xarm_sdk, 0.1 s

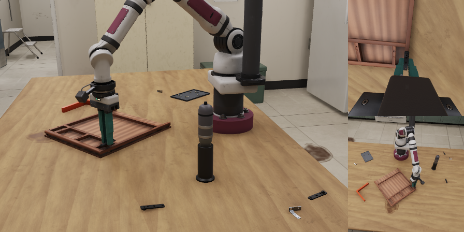R 404 162 805, 0 -2 -100, -66 75 -1, 11. Camera 360 1285 1254, -13 -94 -33, -99 14 -2
arm.set_servo_cartesian([404.0, 162.5, 805.1, -179.2, -0.6, -138.4])
arm.set_gripper_position(118)

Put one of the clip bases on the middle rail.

arm.set_servo_cartesian([402.1, 161.3, 800.1, -179.2, -0.6, -138.4])
arm.set_gripper_position(90)
